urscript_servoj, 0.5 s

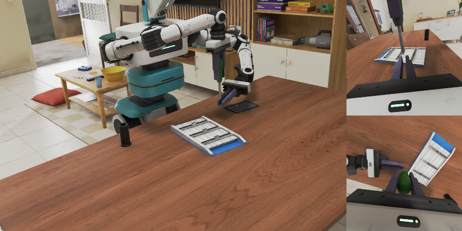R joints 105 -1 -84 77 -76 99 -112, 421 70 220, 1 0 -100, 21 -98 0, 35. L joints 47 66 -77 110 159 -31 77, 420 81 89, 20 -95 -23, -98 -21 0, 11. Torso joints 280. Base. Camera 1553 -1097 722, -73 57 -39, 64 77 -7
servoj([1.8382, -0.0097, -1.4673, 1.3494, -1.3329, 1.7192, -1.9610]) # right
rq_move(186) # right
servoj([0.8237, 1.1550, -1.3367, 1.9214, 2.7795, -0.5421, 1.3356]) # left
rq_move(234) # left
set_torso([0.280])
set_base([0.000, 0.000, 0.0000])

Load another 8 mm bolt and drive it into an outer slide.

servoj([1.8466, -0.0043, -1.4603, 1.3426, -1.3280, 1.7311, -1.9705]) # right
rq_move(255) # right
servoj([0.8180, 1.1664, -1.3299, 1.9229, 2.7835, -0.5516, 1.3317]) # left
set_base([0.000, 0.000, -0.0001])
